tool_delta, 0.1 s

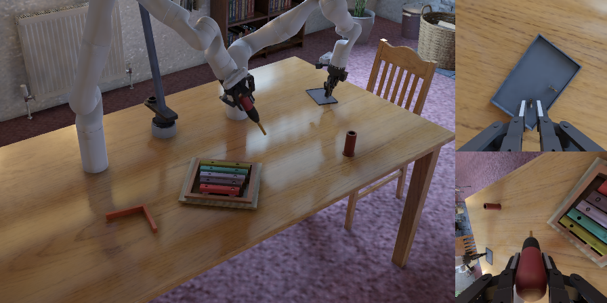R 73 851 1601, 45 87 23, -76 50 -41, 35. L 475 1084 2148, -13 99 9, 59 0 80, 15. Camera 1126, 1 55 84, 100 -2 0

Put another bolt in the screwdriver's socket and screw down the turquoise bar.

R500500499500500500465 L497500498500488499496
